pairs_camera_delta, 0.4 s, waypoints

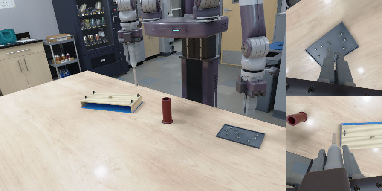R -44 -163 949, 10 91 39, -97 0 25, 35. L 371 55 762, 10 91 39, 8 39 -92, 8. Base. Camera 487, -10 -92 -39

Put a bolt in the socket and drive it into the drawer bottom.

R: position x=+0 y=-1 z=+0 rotation rx=+0.1 ry=+0.0 rz=+0.1 grip=-35 | L: position x=+21 y=+36 z=+11 rotation rx=+2.1 ry=+21.6 rz=+9.2 grip=+1 | base forward=+0 left=+0 turn_left=+0.0
